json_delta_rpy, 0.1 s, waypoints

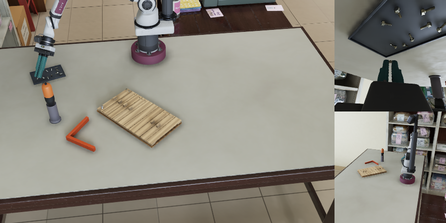R 150 -512 38, 59 -34 -73, 48 87 -1, 6. Camera 1654 -99 1130, -73 8 -67, 12 99 -1

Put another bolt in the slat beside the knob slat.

{"arm": {"position": {"x": 32.0, "y": 79.7, "z": 36.8}, "rotation": {"roll": 5.1, "pitch": 14.3, "yaw": 9.0}, "grip": 0.00}}
